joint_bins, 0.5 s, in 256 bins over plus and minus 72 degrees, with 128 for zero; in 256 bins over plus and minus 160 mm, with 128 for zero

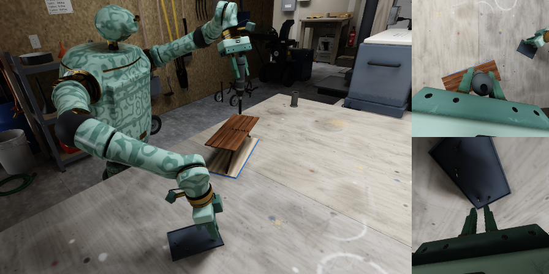R joints 105 49 -119 67 121 -62 13, 627 -411 47, 21 6 -98, -30 95 0, 17. L joints 120 12 -80 68 126 -104 51, 619 8 372, 31 -26 -91, -64 -77 0, 31. Torso joints 246. Base. Camera 782 -847 601, -30 82 -48, 95 31 -6

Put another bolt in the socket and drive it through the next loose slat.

125 135 125 137 117 155 120 21 129 128 128 128 129 127 128 0 126 128 128 128
